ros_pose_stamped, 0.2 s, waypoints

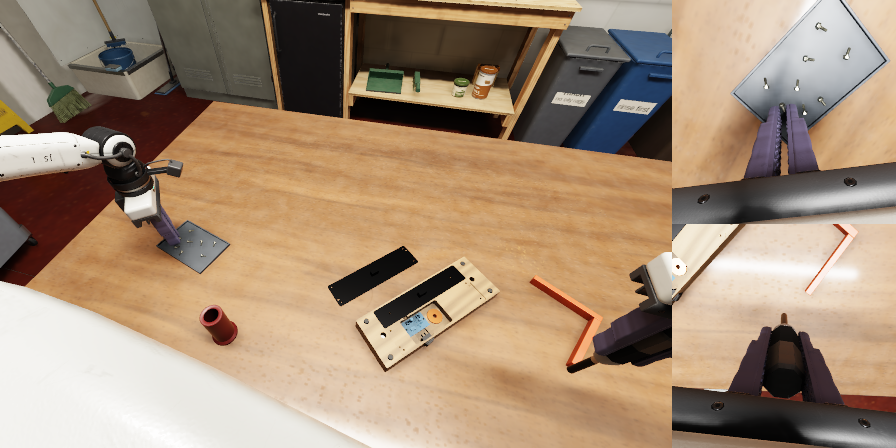R 400 -268 182, 0 0 -100, 6 -100 0, 30. L 390 559 17, 1 0 -100, -70 -72 0, 8. Base. Head 23 50. Camera 141 30 586, 59 25 -77, 39 -92 0
right_pose: {position: {x: 0.4003, y: -0.2677, z: 0.1824}, orientation: {x: 1.000, y: 0.031, z: 0.000, w: 0.001}}
right_gripper: {position: 0.0301}
left_pose: {position: {x: 0.3900, y: 0.5594, z: 0.0171}, orientation: {x: 0.927, y: -0.375, z: 0.004, w: 0.001}}
left_gripper: {position: 0.0076}
base: {forward: 0.0000, left: 0.0000, turn_left: 0.000}
head: {pan: 0.397, tilt: 0.874}

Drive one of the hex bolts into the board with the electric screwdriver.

right_pose: {position: {x: 0.4000, y: -0.2684, z: 0.1839}, orientation: {x: 0.999, y: 0.032, z: 0.002, w: 0.001}}
right_gripper: {position: 0.0200}
left_pose: {position: {x: 0.3905, y: 0.5597, z: 0.0145}, orientation: {x: 0.927, y: -0.375, z: 0.003, w: 0.000}}
left_gripper: {position: 0.0088}
base: {forward: -0.0006, left: 0.0000, turn_left: 0.000}
head: {pan: 0.396, tilt: 0.874}
